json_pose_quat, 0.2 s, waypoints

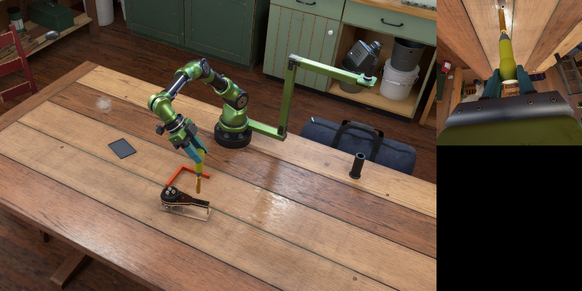R 483 116 313, -14 61 -78, -98 -19 3, 35. Camera 1486 705 1348, -67 -35 -65, -49 87 3
{"arm": {"position": [0.483, 0.116, 0.313], "rotation": [0.201, -0.723, 0.606, 0.263], "gripper": 0.035}}

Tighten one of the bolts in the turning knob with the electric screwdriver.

{"arm": {"position": [0.492, 0.069, 0.313], "rotation": [0.222, -0.697, 0.634, 0.252], "gripper": 0.025}}
